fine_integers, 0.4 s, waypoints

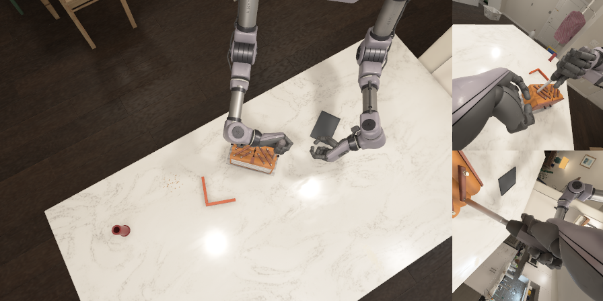R 531 3 261, 63 73 -27, -77 63 -9, 0, tips 65 96 78, 20 33 76, 5 29 63, -10 28 59, -27 39 71. L 443 101 203, -36 -81 -47, -93 27 25, 1, tips 16 -35 108, 22 -58 109, 5 -44 74, -11 -40 66, -27 -38 59. Base. Camera 864 -172 1358, -28 -5 -96, -16 99 0
53126,269,26103,-8574,16680,5346,0,6531,9598,7837,2042,3254,7630,500,2882,6345,-1033,2770,5930,-2720,3940,7095,44323,10118,20342,13782,-15834,5299,94,1571,-3505,10827,2188,-5816,10948,500,-4381,7387,-1131,-4017,6606,-2706,-3764,5912,0,0,0

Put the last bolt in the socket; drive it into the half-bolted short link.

53161,331,25999,-8671,16612,5313,0,6492,9517,8022,2042,3264,7053,500,3061,5924,-1036,2918,5562,-2723,3957,6895,44277,10041,20424,13713,-15804,5367,0,1578,-3560,10828,2164,-5762,10934,500,-4383,7399,-1135,-4017,6617,-2730,-3746,5845,1,-21,0
